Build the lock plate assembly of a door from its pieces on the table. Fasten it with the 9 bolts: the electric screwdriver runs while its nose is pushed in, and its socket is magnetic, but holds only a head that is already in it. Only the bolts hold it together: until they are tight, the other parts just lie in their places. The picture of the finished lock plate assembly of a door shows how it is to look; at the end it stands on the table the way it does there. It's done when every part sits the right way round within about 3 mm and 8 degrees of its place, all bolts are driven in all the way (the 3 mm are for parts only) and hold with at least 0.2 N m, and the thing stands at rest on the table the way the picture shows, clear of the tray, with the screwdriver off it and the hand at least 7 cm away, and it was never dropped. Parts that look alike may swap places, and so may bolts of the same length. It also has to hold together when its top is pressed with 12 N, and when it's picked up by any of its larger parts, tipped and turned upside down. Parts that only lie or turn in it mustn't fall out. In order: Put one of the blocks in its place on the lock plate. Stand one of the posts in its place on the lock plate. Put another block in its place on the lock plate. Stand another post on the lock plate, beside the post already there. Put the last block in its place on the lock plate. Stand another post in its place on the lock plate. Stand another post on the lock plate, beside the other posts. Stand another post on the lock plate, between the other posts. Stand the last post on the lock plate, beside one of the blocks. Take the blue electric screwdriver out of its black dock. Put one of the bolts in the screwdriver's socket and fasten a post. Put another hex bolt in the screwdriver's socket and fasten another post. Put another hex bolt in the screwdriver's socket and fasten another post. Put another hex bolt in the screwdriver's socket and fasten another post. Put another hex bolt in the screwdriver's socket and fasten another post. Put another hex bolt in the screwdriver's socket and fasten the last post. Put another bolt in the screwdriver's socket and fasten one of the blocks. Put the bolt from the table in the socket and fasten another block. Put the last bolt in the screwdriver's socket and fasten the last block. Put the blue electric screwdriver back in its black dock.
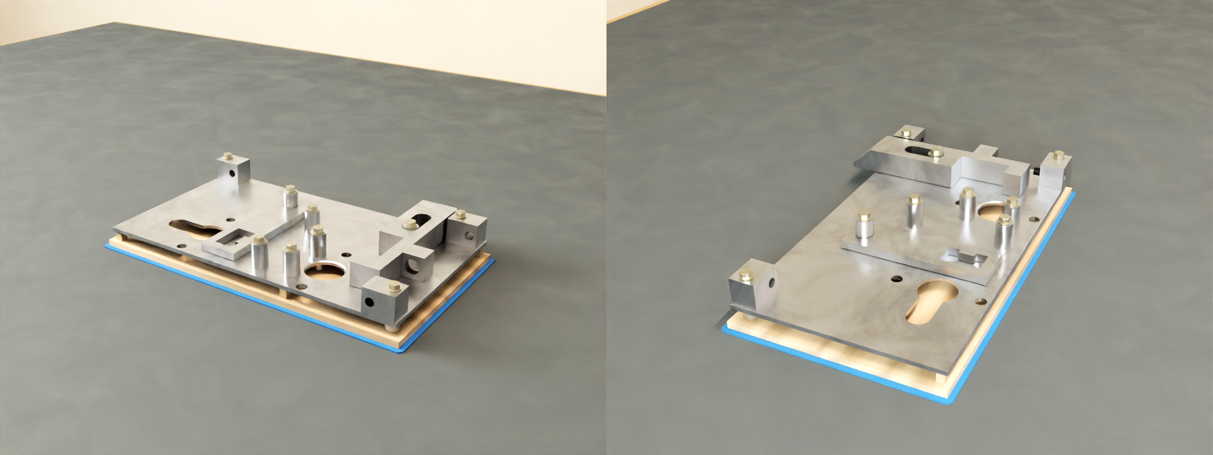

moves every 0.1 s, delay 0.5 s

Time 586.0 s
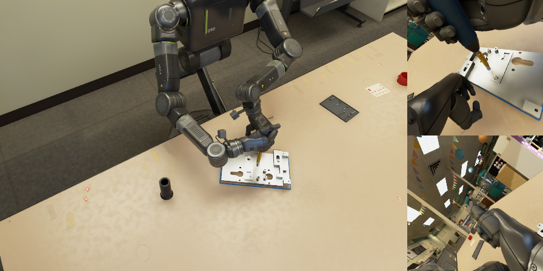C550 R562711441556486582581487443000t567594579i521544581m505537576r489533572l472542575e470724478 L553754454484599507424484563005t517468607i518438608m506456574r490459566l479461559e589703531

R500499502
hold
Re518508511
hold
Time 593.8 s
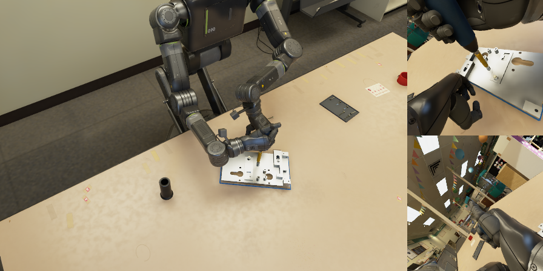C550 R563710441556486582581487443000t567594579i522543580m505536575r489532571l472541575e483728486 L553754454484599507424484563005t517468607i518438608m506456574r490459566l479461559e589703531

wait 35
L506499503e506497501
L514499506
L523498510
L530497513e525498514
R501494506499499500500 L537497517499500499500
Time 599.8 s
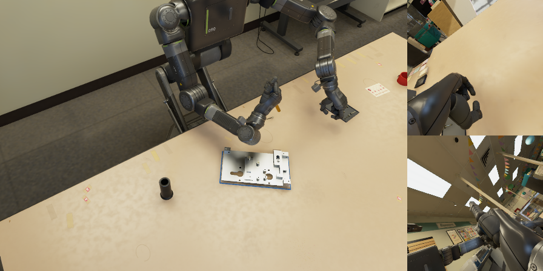C550 R562696486485461591583446490000t567594579i522543580m505536575r489532571l472541575e494733498 L641753490491600504423491563005t517468607i518438608m506456574r490459566l479461559e635692584

R500500505 L527510513
L516514508499500498500
L506515504
L500510501
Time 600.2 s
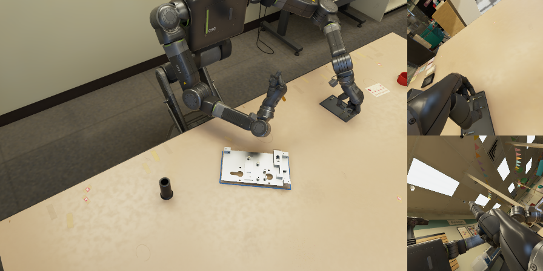C550 R567699498476459588581441495000t567594579i522543580m505536575r489532571l472541575e495733499 L661754498494600503423494564005t517468607i518438608m506456574r490459566l479461559e637690591

L499504500
R499499501500499499500
hold
hold
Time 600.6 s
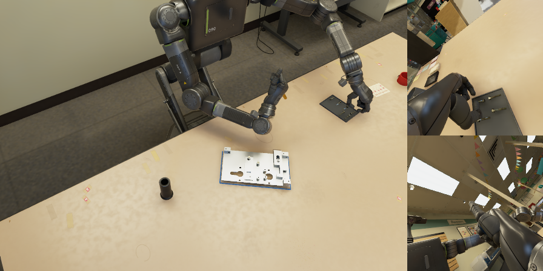C550 R568700500477460588581442495000t567594579i522543580m505536575r489532571l472541575e494733499 L671759503497600502423497564005t517468607i518438608m506456574r490459566l479461559e636692593

R498498500
hold
hold
hold
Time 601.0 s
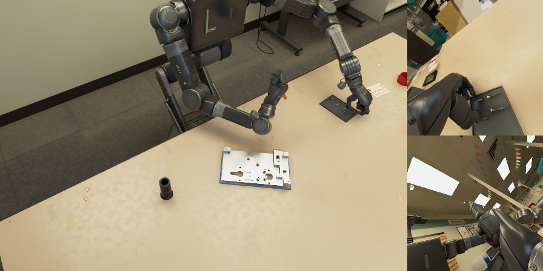C550 R568700500476459588581441495000t567594579i522543580m505536575r489532571l472541575e495733499 L671762503497600501423497564005t517468607i518438608m506456574r490459566l479461559e636693592

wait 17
L498498501500501500500
L497499502500504500500
L497501502501506500500
L498503502501505500500
L498503501500502500500
L499503501
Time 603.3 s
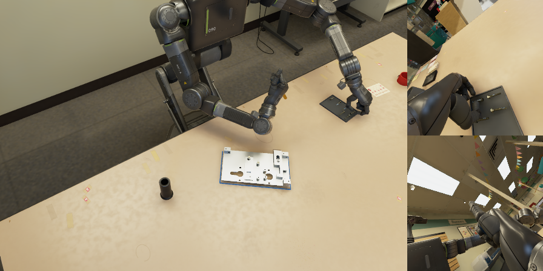C550 R568700500476459588581441495000t567594579i522543580m505536575r489532571l472541575e495733499 L671762503497600501423497564005t517468607i518438608m506456574r490459566l479461559e636693592

L499502500
L498501501
L497500502i500499501
L497500502
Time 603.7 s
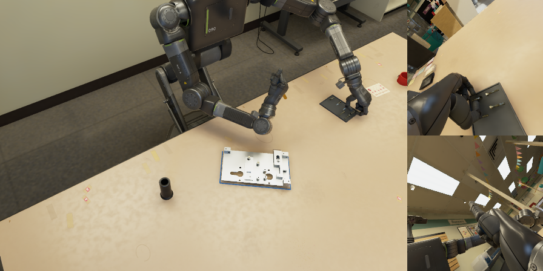C550 R568700500476459588581441495000t567594579i522543580m505536575r489532571l472541575e495733499 L670763503497600502427496569005t517468607i518438608m506456574r490459566l479461559e636693593

L497501503i500499502
L495501504
L494502504
L494502505i499500501
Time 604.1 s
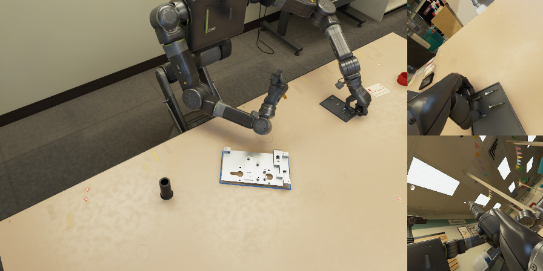C550 R568700500476459588581441495000t567594579i522543580m505536575r489532571l472541575e495733499 L670763503498600502427497569005t517468607i518438607m506456574r490459566l479461559e636693593

L494502505
L494501504
L495500503i500501500
L498500502
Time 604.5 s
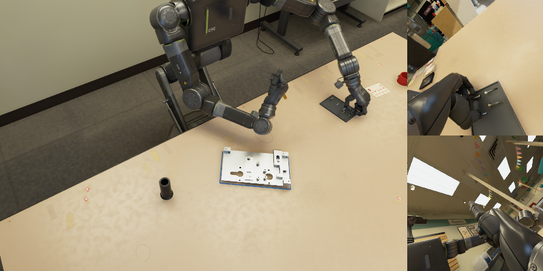C550 R568700500476459588581441495000t567594579i522543580m505536575r489532571l472541575e495733499 L669763504498600501427497568006t517468607i518438608m506456574r490459566l479461559e636693594

L501499501
hold
L500500500
hold
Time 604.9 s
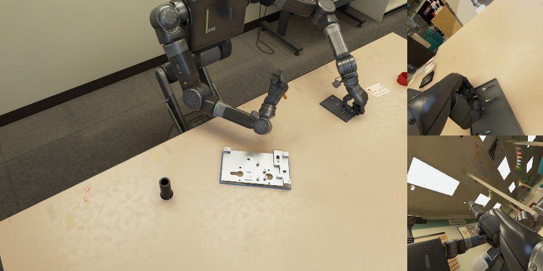C550 R568700500476459588581441495000t567594579i522543580m505536575r489532571l472541575e495733499 L668764505498600502427497568005t517468607i518438609m506456574r490459566l479461559e636693596

Lt500497500i500504500
L499499501t500495500i500505500
Lt500496500i501505500
Lt500497500i501506500
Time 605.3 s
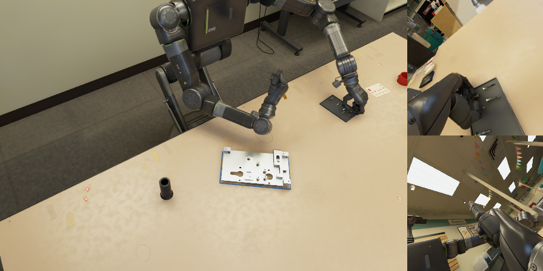C550 R568700500476459588581441495000t567594579i522543580m505536575r489532571l472541575e495733499 L668764506497600502427497569005t517468607i518439608m506456574r490459566l479461559e636693596

Li501505500
Li500505500
Lt500498500
Lt500501499i500501499
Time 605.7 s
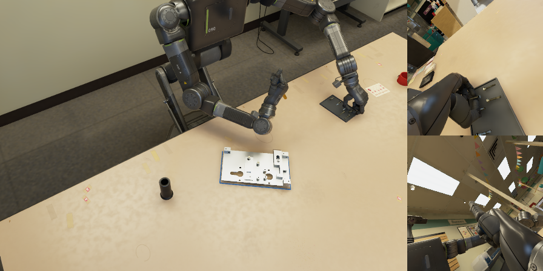C550 R568700500476459588581441495000t567594579i522543580m505536575r489532571l472541575e495733499 L668764505498600502427497568000t517464607i518442608m506456574r490459566l479461559e636693596

L499499500t501499499i501503498m500500499r500500499l500500499
Lm500500497r500500497l500500498
L499499500t500498499l500500497
Lm500500497r500500497
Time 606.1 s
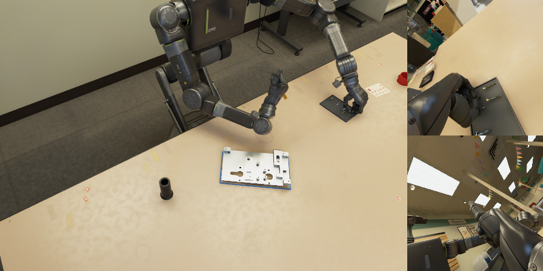C550 R568700500476459588581441495000t567594579i522543580m505536575r489532571l472541575e495733499 L668764506497600502427497568000t517462607i519447609m506456574r490459566l479461559e636693596

L499500500m500500497l500499498
Lr499499498
Ll500499499
hold
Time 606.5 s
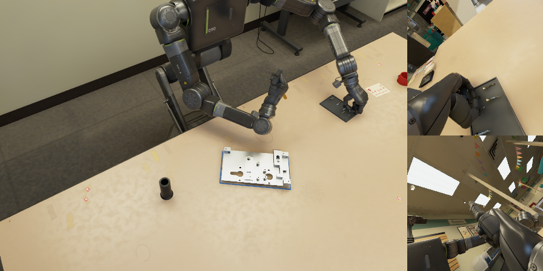C550 R568700500476459588581441495000t567594579i522543580m505536575r489532571l472541575e495733499 L668764506497600502427497568000t518463606i520448608m506456571r490459563l479461557e636693596

hold
hold
hold
hold
L499499500
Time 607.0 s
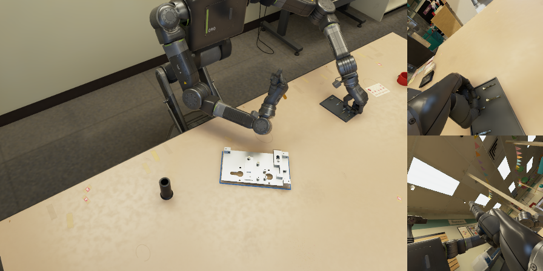C550 R568700500476459588581441495000t567594579i522543580m505536575r489532571l472541575e495733499 L668764506497600502427497568000t517463606i520448608m506456568r490459561l478460555e636693596

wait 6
Le466572502
hold
L502501509
L506499514
L502496508
L499492500
L498491500t501498500
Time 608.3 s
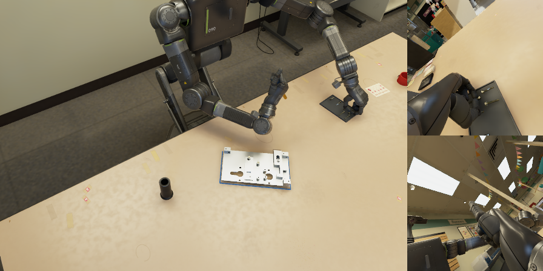C550 R568700500476459588581441495000t567594579i522543580m505536575r489532571l472541575e495733499 L666763502498600501429498570000t517462606i520448608m506456568r490459561l478460555e632703595

L498489500
L499488500m500500501
L499489500r500500501
L499492501
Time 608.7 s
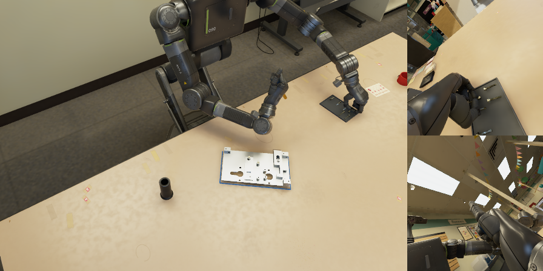C550 R568700500476459588581441495000t567594579i522543580m505536575r489532571l472541575e495733499 L668762506497600502427497568000t517462606i520448608m506456568r490459561l478460555e628711597

hold
L499498500
hold
hold
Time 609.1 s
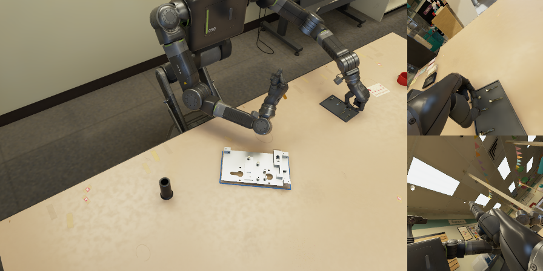C550 R568700500476459588581441495000t567594579i522543580m505536575r489532571l472541575e495733499 L668758506497600502427497568000t518462606i520448608m506456569r490459561l478460555e629709597

Ll501500501
hold
hold
hold
Lt500499499
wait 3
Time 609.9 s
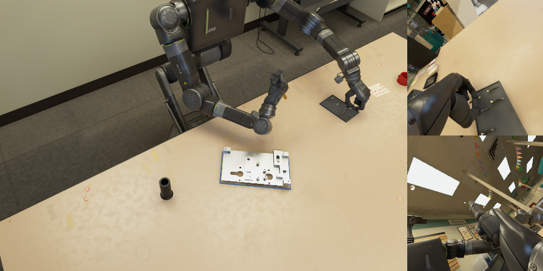C550 R568700500476459588581441495000t567594579i522543580m505536575r489532571l472541575e495733499 L668758506497600502427497568000t518462606i520448608m506456569r490459562l479460556e629709597

hold
hold
hold
hold
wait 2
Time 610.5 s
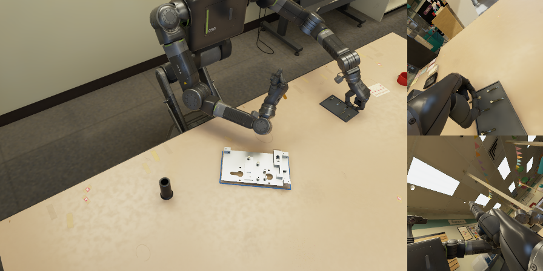C550 R568700500476459588581441495000t567594579i522543580m505536575r489532571l472541575e495733499 L668758506497600502427497568000t518462606i520448608m506456569r490459562l479460556e629709597

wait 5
R499498501500502500500 L495497500499500500500
R500497501502505501500 L489495500498501502500
R501497501503507502500 L481492501497501504500
R501497501504508503500e488508507 L474491502495501505500
R501497501504508503500 L467490501493502507500
R502497501504508503500r500501495 L460490500492503510500
R502497500504508503500i500499495 L455489500490503512500
R502497500504508503500 L453490502489504514500
R502496500504508503500 L455492503489504515500
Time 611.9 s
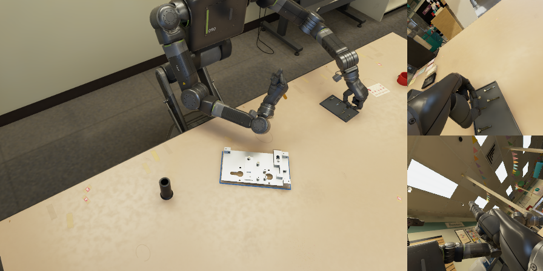C550 R569699500483456588582444488000t567594579i522543580m505536575r489532571l472541575e491736501 L663756506494600499428496569000t518462606i520448608m506456569r490459562l479460556e628709601

R502496501504508503500 L457494502489504515500
R500497500503506502500 L460495501489503515500
R499498500502503501500 L463496500489503515500
L466496499489504516500e495501513
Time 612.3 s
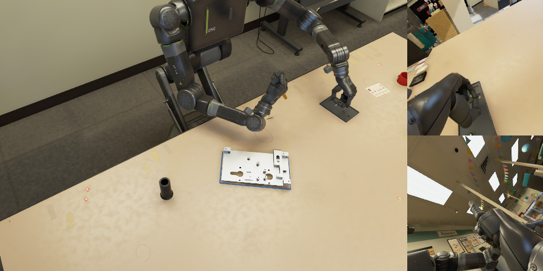C550 R571699499496450586582449474000t567594579i522542580m505536575r489532571l472541575e487739505 L645752505479597486431495573000t518462606i520448608m506456569r490459562l479460556e627710609

L468497499490504516500
L470497500490503516500
L470497500490503516500
L472498499490503516500
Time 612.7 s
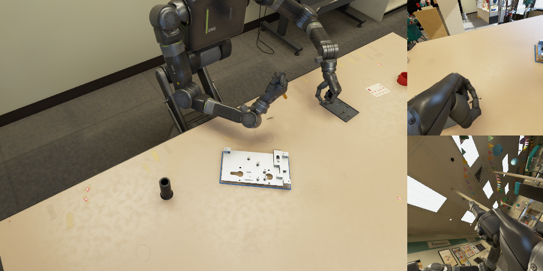C550 R572698499506446584581453465000t567594579i521542580m505536575r489532571l472541575e485741508 L629750506461588475436493577000t518462606i520448608m506456569r490459562l479460556e625712615

L474499499491503516500
L476500499491503517500
L477500500491503517500
L478500500492503517500
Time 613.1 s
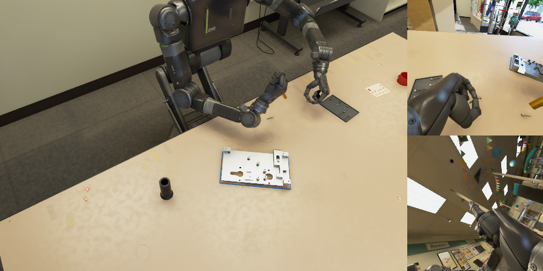C550 R572698499506445583581454464000t567594579i521542580m505536575r489532571l472541575e484741509 L614748505438570464442491581000t518462606i520449608m506456569r490459562l479460556e621714621

L480499499492502517500
L483497499493502515500
L487497499494502512500
L489495498496501508500
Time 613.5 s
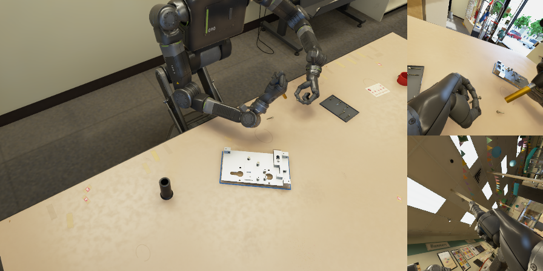C550 R572698499506445583581454464000t567594579i521542580m505536575r489532571l472541575e484741509 L603747505422548459448489585000t518462606i520449608m506456569r490459562l479460556e616720623

L489492495
L492491495
L496495497500500500500
hold
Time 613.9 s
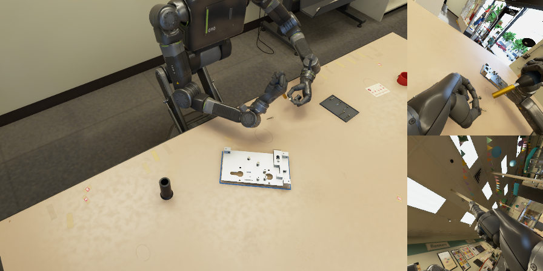C550 R572698499506445583581454464000t567594579i521542580m505536575r489532571l472541575e484741509 L595746505413524458454487588000t518462606i520449608m506456569r490459562l479460556e607728622

L499499500
hold
hold
hold
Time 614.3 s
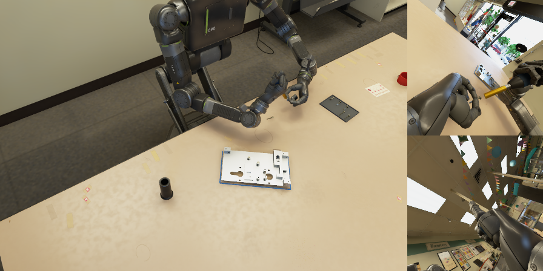C550 R572698499506445583581454464000t567594579i521542580m505536575r489532571l472541575e484741509 L592744503411519458455487588000t518462606i520449608m506456569r490459562l479460556e607729621

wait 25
L498498499499500500500
L497497498
L497496498
hold
L498498500
L498498500
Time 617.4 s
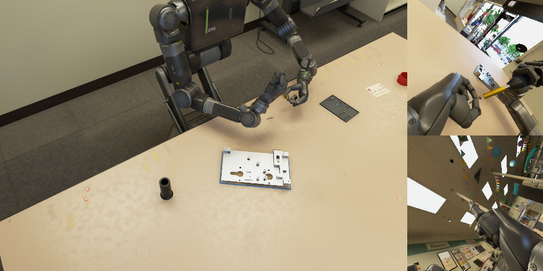C550 R572698499506445583581454464000t567594579i521542580m505536575r489532571l472541575e484741509 L592743503411518457455487588000t518462606i520449608m506456569r490459562l479460556e606729621

hold
L498499499
hold
L498500499
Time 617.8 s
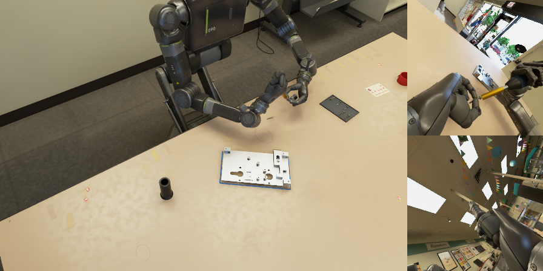C550 R572698499506445583581454464000t567594579i521542580m505536575r489532571l472541575e484741509 L591743502411518457455488588000t518462606i520449608m506456569r490459562l479460556e607729621

L498500499
L497500499
L497499499
L497499499500500499500
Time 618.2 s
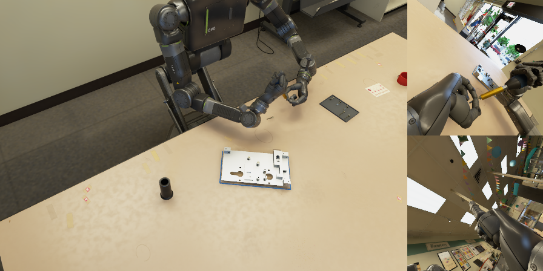C550 R572698499506445583581454464000t567594579i521542580m505536575r489532571l472541575e484741509 L591742502411518457455488588000t518462606i520449608m506456569r490459562l479460556e607729620

L498498500501501497500
L499497500502501494500
L499497500504501493500
L499497499504501492500
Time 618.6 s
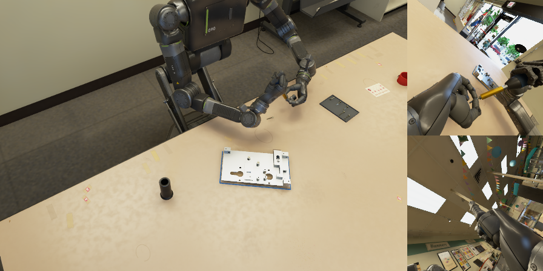C550 R572698499506445583581454464000t567594579i521542580m505536575r489532571l472541575e484741509 L590743502411518457455488588000t518462606i520449608m506456569r490459562l479460556e606729620

Rl500500497 L500497500504501493500
Rr500501495 L500497500503501494500
L500497500503501495500
L500497500502501497500
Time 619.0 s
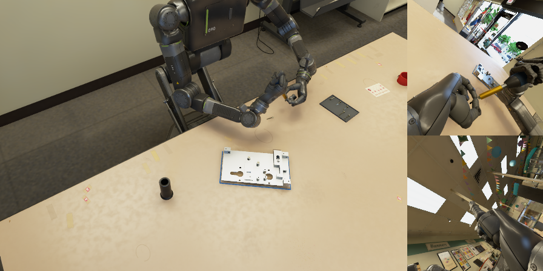C550 R572698499506445583581454464000t567594579i521542580m505536575r489532571l472541575e484741509 L590742502412525459455488589000t518462606i520449608m506456569r490459562l479460556e610727620

L500498499503505500500
L499499499505509503500
L499499498506510504500
L499499499506511504500
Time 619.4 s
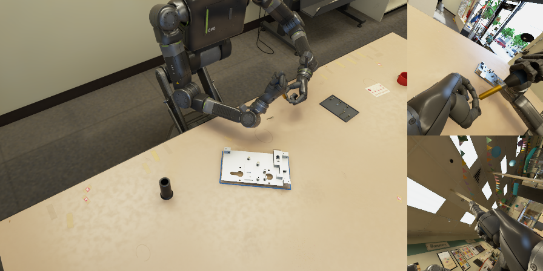C550 R572698499507445583581454464000t567594579i521542580m505536575r489531571l472541575e484741509 L590742502414534462455488589000t518462606i520449608m506456569r490459562l479460556e613723620

L499499499506511505500
L499499499505511505500
L499499499505511504500
L499499499505510504500
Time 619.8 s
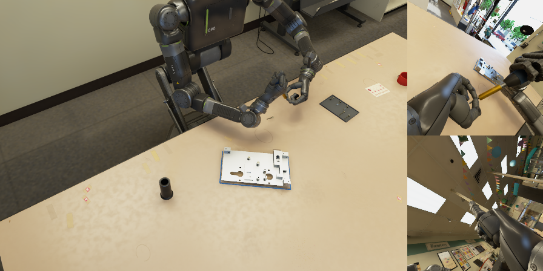C550 R572698499506445583581454464000t567594579i521542580m505536575r489531571l472541575e484741509 L590742502410535473465481592000t518463606i520449608m506456569r490459562l479460556e616722615

L499499500504506503500
hold
hold
L499498500
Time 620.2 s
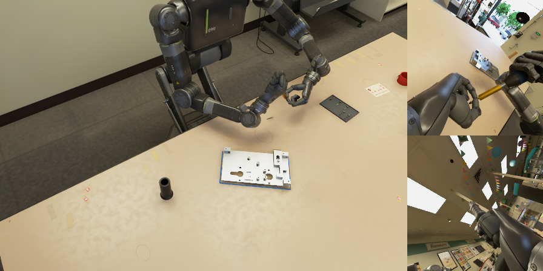C550 R572698499506445583581454464000t567594579i521542580m505536575r489531571l472541575e484741509 L590742502405530490482472594000t518463606i520449608m506456569r490459562l479460556e618722607

hold
hold
hold
hold
hold
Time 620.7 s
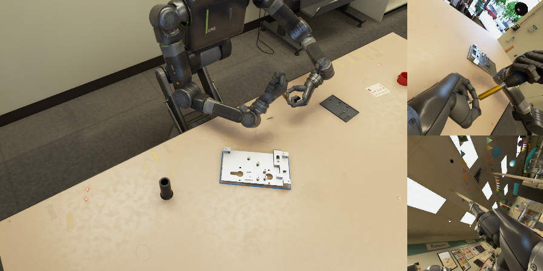C550 R572698499506445583581454464000t567594579i521542580m505536575r489531571l472541575e484741509 L590742502404527497488468594000t518463606i520449608m506456569r490459562l479460556e619722604

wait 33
L498499500i500501500
Lt500499500i500501500
Lt500501500i500499500
Lt500502500i500498500
Lt500503500i500497500
Lt500507501i499491500m500500502r500500502l500501501
Lt500505501m500500503l500500502
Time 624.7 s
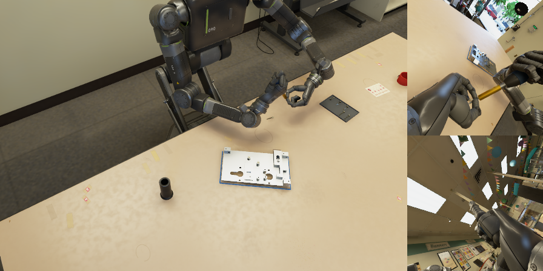C550 R572698499506445583581454464000t567594579i521542580m505536575r489531571l472541575e485741509 L590742502404527496487468594000t518463606i520449608m506456569r490459562l479460556e619722604

Lt500502500i499494500m500500504r500501503l500500502
Lr500500502l500500502
Lr500500501
L501499500m500500501r500500501
L504498500l500501501
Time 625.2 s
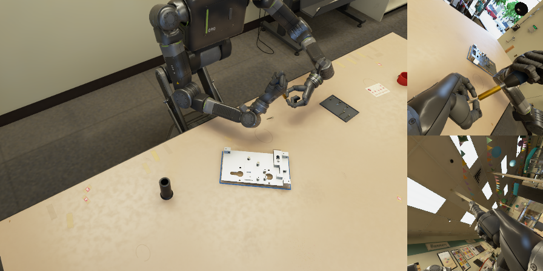C550 R572698499506445583581454464000t567594579i521542580m505536575r489531571l472541575e484741509 L590742502404527497487468594005t518468607i519441608m506456571r490459563l479460557e619722604

L507498501
L511499503
R498498497499501500500 L509500499500501498500
R496498491499502501500 L502499488501500494500
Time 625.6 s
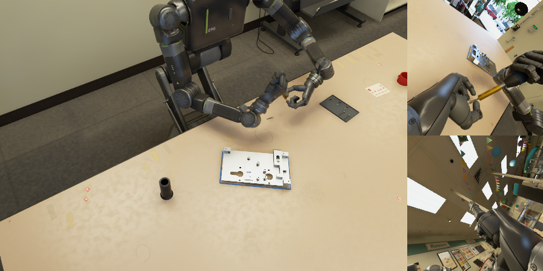C550 R572698499506445583581454464000t567594579i521542580m505536575r489531571l472541575e484741509 L590742502404527497487468594005t518468606i518439608m506456574r490459565l478460559e619722604

R493497482499503502500 L493498477503500490500
R490496474498504502500 L489498470504500486500
R488495467497506503500e488494480 L488498468505500484500
R487496460497508505500 L489499469505499483500
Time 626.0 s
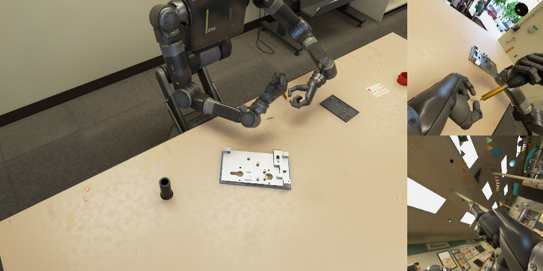C550 R572698499507445583581454463000t567594579i521542580m505536575r489531571l472541575e484741509 L594742502404528497487468594005t518468606i518438608m506456574r490459566l478461560e619721603

R487495454496509506500 L490499471506499482500
R487494449496511508500 L490500473506500482500e504486466
R489492449495513509500 L490501474507500482500
R492493451495514510500e490490482 L490503473507500482500
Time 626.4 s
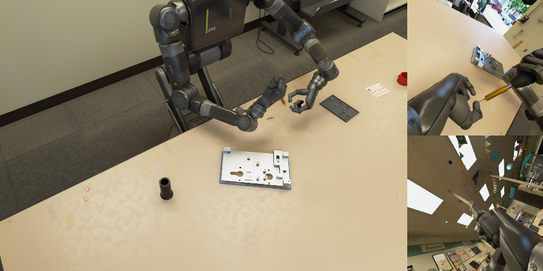C550 R570697491512447584581456460000t567594579i521542580m505536575r489531571l472541575e482741506 L592742493409542499483466593005t518468606i518438608m506456574r490459566l478461560e621720596

R495494454496514511500 L490503471507500482500
R499496458496514511500 L489505468507500484500
R502497460496515512500 L488507468506500487500
R504499462496515512500 L489508471505500491500
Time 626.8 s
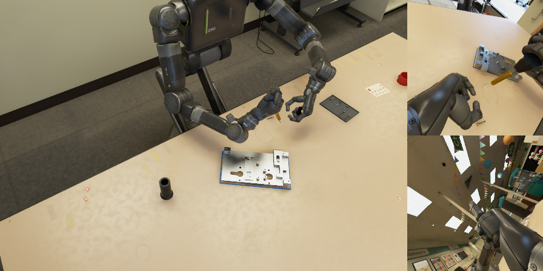C550 R565696468533455583578463449000t567594579i521542580m505536575r489531571l472541575e474735493 L588744479425566504473463589005t518468606i518438608m506456574r490459566l478461560e623714578

R506501465497514513500 L492508477503500494500
R508504468497514513500i500499495m500501494 L494508483
R508507472498513512500 L496507490
R509511478499511510500 L498503496
